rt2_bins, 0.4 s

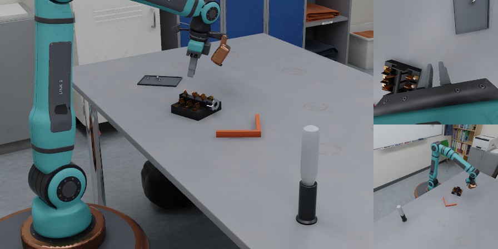R 595 -171 84, -8 21 -97, 94 34 -1, 16. Base. Camera -1161 -1178 764, 79 47 -40, 49 -87 -3

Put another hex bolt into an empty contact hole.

0 148 179 123 111 127 31 223 128 128 128
